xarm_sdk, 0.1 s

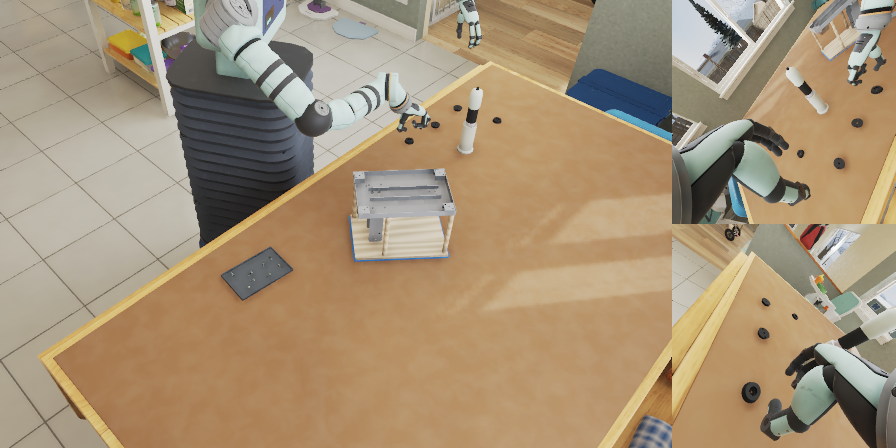R 510 -17 811, 0 1 -100, 87 49 0, 23, tips 13 15 90, 13 64 91, 5 37 62. L 612 256 976, 1 0 -100, -66 75 -1, 50, tips 13 -8 105, 17 -71 106, 3 -71 105. Base. Camera 629 -1463 1892, -16 67 -72, 97 24 1
right.set_servo_cartesian([509.9, -16.6, 811.0, 179.8, -0.2, 119.6])
right.set_gripper_position(247)
right.move_thumb(13.4, 14.5, 90.2)
right.move_index(13.5, 64.3, 91.5)
right.move_middle(5.0, 36.7, 62.1)
left.set_servo_cartesian([612.4, 256.0, 976.0, -179.5, 0.3, -139.0])
left.set_gripper_position(529)
left.move_thumb(12.6, -8.1, 104.6)
left.move_index(17.4, -70.9, 105.6)
left.move_middle(3.2, -70.8, 105.0)
base.move(0.0, 0.0, 0.0)

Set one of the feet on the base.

right.set_servo_cartesian([506.4, -11.2, 794.4, 180.4, 0.1, 119.6])
right.set_gripper_position(251)
right.move_thumb(13.2, 14.1, 90.0)
right.move_index(13.0, 64.5, 90.9)
right.move_middle(5.0, 36.8, 62.0)
left.set_servo_cartesian([612.3, 256.0, 976.0, -179.5, 0.2, -139.0])
left.set_gripper_position(533)
left.move_thumb(12.8, -8.2, 104.6)
left.move_index(17.4, -71.1, 105.6)
left.move_middle(3.3, -70.9, 105.0)
